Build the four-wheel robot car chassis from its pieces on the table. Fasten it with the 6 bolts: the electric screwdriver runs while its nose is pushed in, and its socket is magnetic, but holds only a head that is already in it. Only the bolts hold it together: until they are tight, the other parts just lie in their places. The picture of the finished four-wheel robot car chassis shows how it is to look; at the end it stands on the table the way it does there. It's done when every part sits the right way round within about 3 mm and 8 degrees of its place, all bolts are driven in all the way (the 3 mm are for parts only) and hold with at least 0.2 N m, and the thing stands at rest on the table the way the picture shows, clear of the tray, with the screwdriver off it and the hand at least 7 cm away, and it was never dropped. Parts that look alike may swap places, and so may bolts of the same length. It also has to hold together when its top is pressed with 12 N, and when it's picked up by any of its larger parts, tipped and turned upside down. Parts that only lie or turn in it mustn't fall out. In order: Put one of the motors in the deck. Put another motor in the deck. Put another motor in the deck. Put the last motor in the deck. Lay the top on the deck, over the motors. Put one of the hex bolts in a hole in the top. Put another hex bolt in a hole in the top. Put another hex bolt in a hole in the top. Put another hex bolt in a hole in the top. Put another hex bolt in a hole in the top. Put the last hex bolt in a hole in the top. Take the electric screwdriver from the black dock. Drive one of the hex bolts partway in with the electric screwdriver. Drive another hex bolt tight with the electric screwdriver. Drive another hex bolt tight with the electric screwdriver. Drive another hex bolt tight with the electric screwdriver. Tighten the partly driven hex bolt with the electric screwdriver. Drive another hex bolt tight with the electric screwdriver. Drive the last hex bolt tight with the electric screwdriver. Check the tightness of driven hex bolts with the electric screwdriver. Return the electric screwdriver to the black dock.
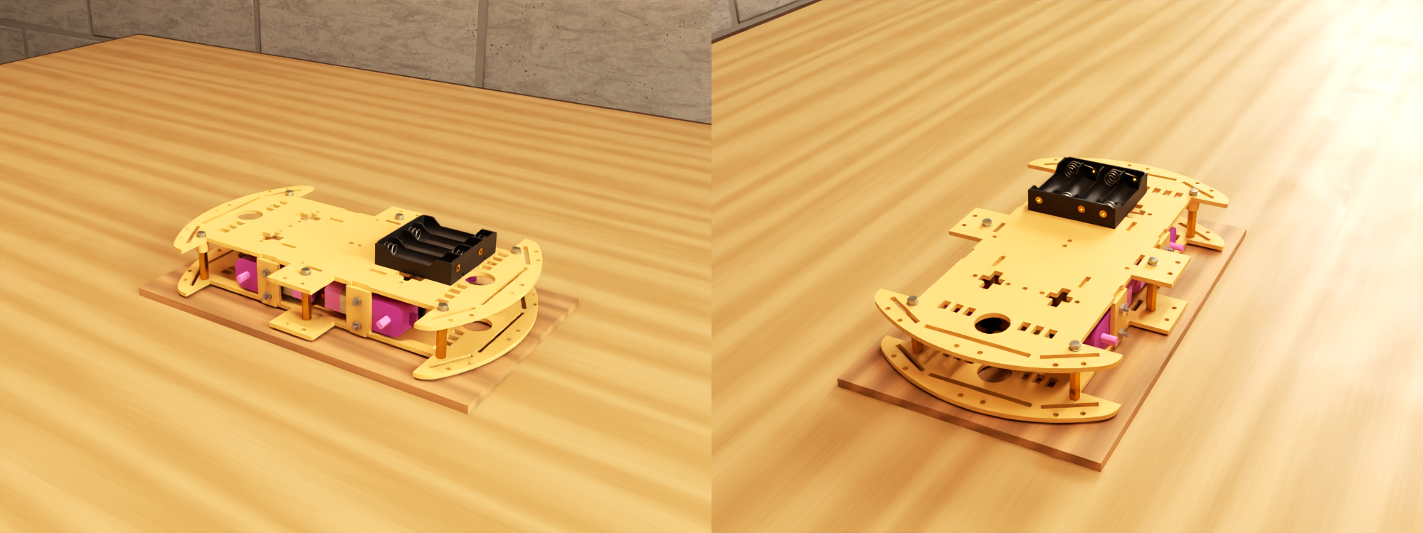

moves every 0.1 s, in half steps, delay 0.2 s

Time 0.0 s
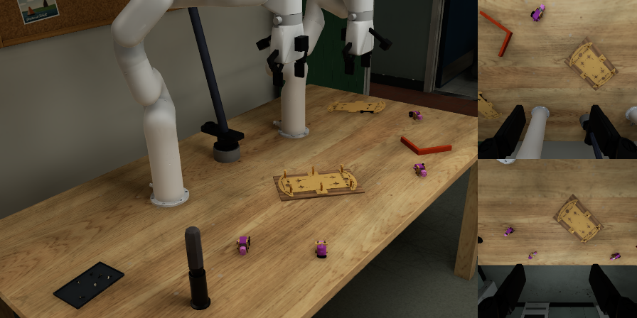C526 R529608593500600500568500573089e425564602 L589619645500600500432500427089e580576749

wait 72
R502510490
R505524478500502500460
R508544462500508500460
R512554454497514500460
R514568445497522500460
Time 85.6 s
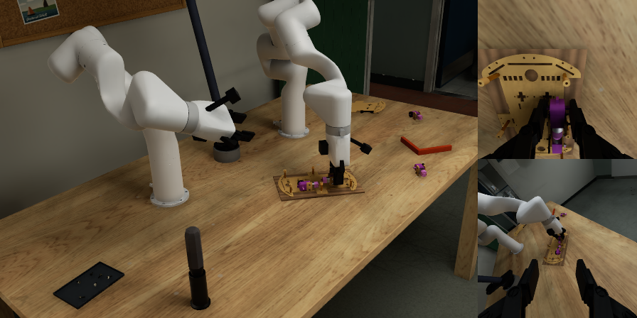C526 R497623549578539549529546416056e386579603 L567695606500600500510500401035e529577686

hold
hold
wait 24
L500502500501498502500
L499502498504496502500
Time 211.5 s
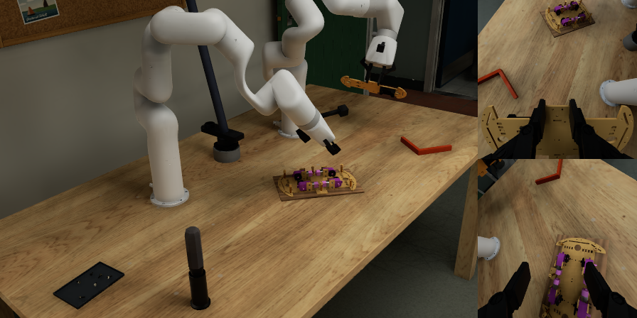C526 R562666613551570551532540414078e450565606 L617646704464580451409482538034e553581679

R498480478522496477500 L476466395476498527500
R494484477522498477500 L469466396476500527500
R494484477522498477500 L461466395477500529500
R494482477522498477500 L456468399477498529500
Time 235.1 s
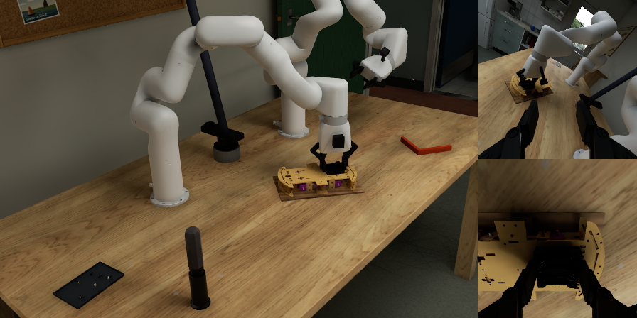C526 R566691618500600500599500511071e473581630 L600640687433509427433451555056e572576695

hold
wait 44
R500494500
R498476501
R497456500500500500460
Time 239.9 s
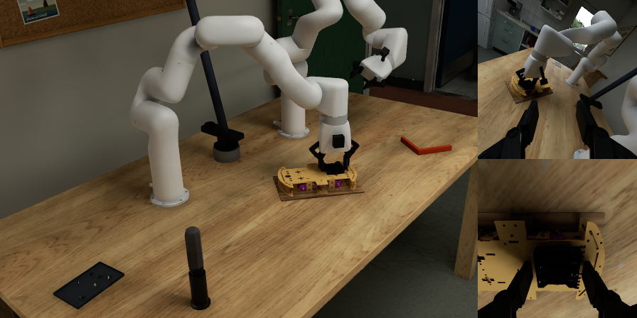C526 R566690618500600500599500511072e473581630 L600640687433509427433451555056e572576695

R496438495500500500460e474480490
R485434481500502500460
R459440459500508500460
R431460435500516503460
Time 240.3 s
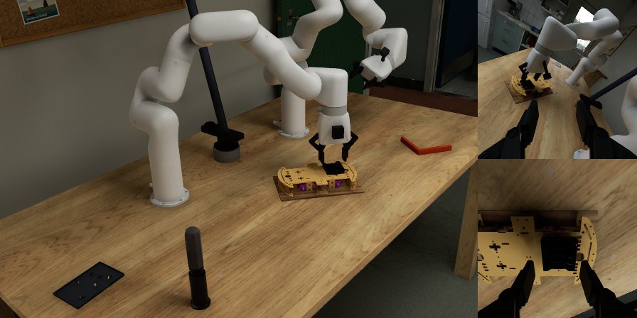C526 R565681617500600500599500511062e469578628 L600640687433509427433451555056e573576695

R422478427500522503462
R423488428500528500500
R426496426500534500500
R427498430501538502500
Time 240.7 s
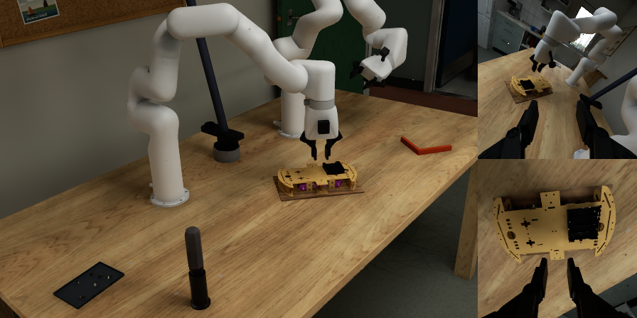C526 R550673602500600500600500495021e454567615 L600640687433509427433451555056e573576695

R431498438500538503500
R434498438498540501500
R434498438498540501500e430500418
R431500438500538500500
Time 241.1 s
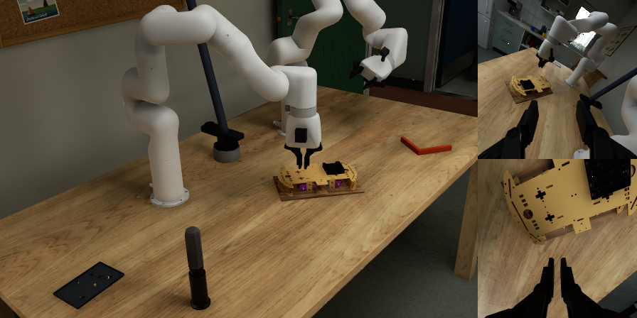C526 R535672588500600500595500467010e441564599 L600640687433509427433451555056e573576695

R431500438500538500500
R431498438498538501500
R431496441498538501500
R426498439498540501500
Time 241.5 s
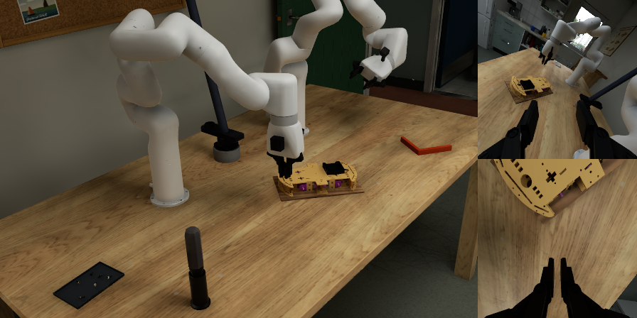C526 R521672575500600500582500443010e425566586 L600640687433509427433451555056e573576695

R427500443501538502500
R429500445501538502500e433518500
R425500443498540501500
R424500446498540501500
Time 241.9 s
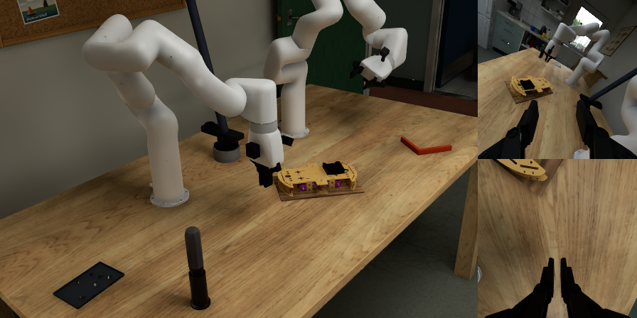C526 R505672563500600500562500422010e410570584 L600640687433509427433451555056e573576695

R421502448501540502500
R423502450500538500500
R420502449498538501500e450520533
R418502451498540501500
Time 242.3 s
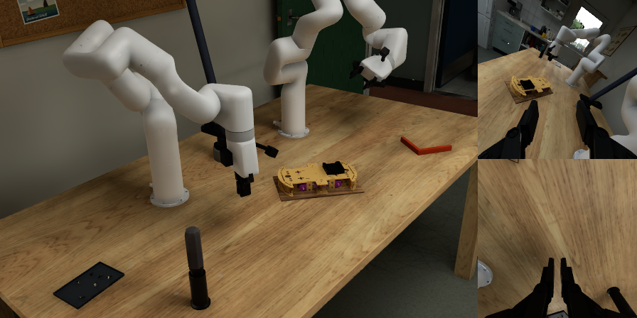C526 R491672553500600500541500409010e400573588 L600640687433509427433451555056e573576695

R418502453501540502500
R416504458501538502500
R417504459498538501500e473516546
R416506460498538501500
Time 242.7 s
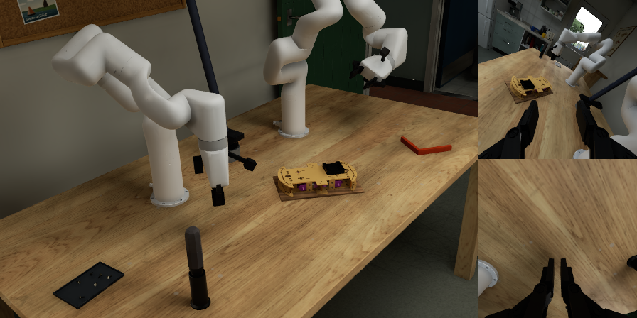C526 R472673542500600500509500400010e388578599 L600640687433509427433451555056e573576695

R415504459500540500500
R416504460500540500500
R417504465498538501500e496504537
R414506467500538503500
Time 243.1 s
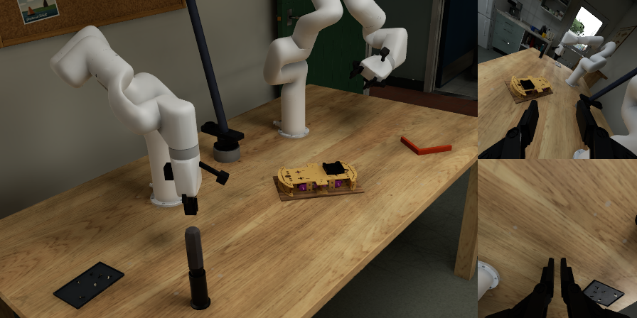C526 R454674534501600500481500402010e385580608 L600640687433509427433451555056e573576695

R409506468500540500500
R411508470500540500500
R413506470500538500500e510496518
R416506470498538501500
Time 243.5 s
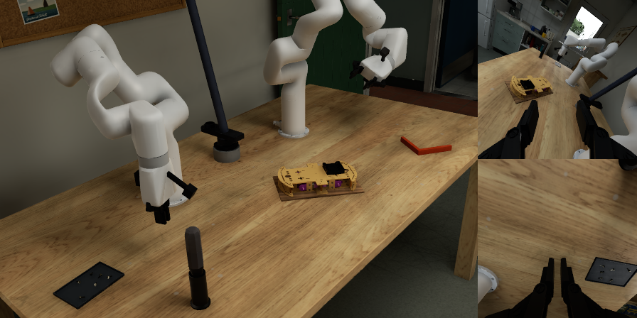C526 R435675527501600500454500411010e386580615 L600640687433509427433451555056e572576695

R411508470498538501500
R412512471501538502500e512490495
R405510466500538500500
R405508466500534500500
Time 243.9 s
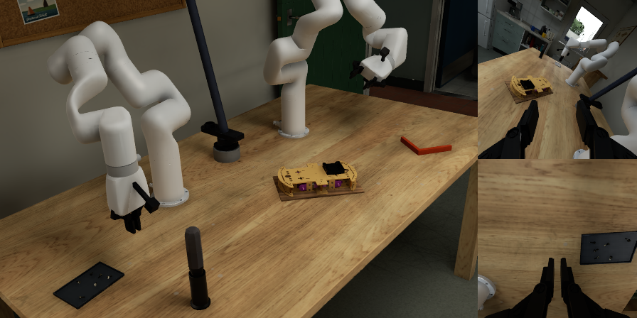C526 R417677521500600500431500428010e388578616 L600640687433509427433451555056e572576695

R402506466498528501500
R411510467498520501500e498498476
R424516474498514501500
R446520482
